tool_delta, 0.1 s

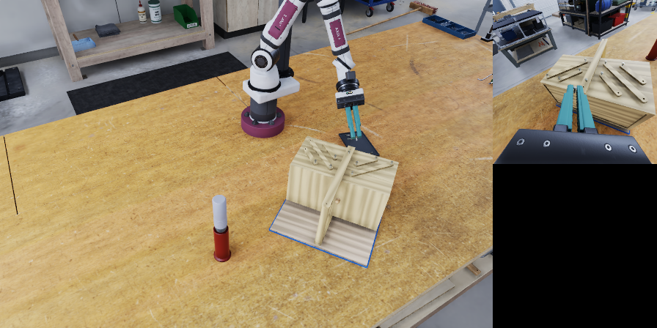R 329 679 888, 7 48 -87, -96 26 7, 6. Camera 880, 1 67 74, 100 -1 0

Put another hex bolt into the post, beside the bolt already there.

R511505508493508487494
